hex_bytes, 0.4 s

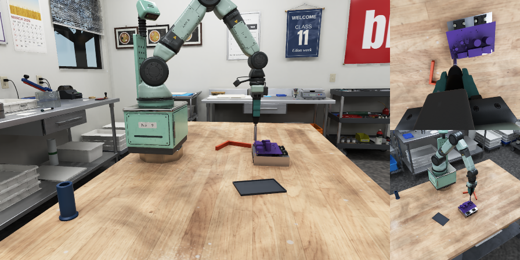R 267 181 1126, 1 100 0, -16 0 -99, 33. Camera 372, 0 22 98, 100 2 0

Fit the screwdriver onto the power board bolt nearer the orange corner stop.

7FA8097EF800800800FF8
